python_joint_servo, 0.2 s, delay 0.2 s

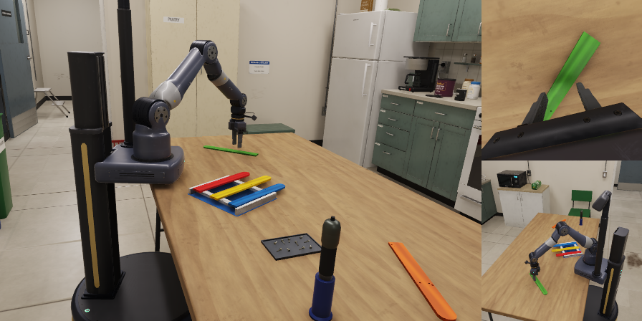R joints -50 57 69 -1 54 30, 407 416 46, 0 -1 -100, 36 -93 1, 59. Torso joints 472. Base. Camera 345 -1366 522, 5 95 -30, 100 -4 4
arm.servo_j([-0.881, 0.988, 1.212, -0.010, 0.941, 0.518])
arm.gripper.move(0.059)
torso.move(0.472)
base.move(0.000, 0.000, 0.000)

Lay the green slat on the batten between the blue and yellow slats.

arm.servo_j([-0.940, 0.972, 1.242, 0.001, 0.928, 1.252])
arm.gripper.move(0.062)
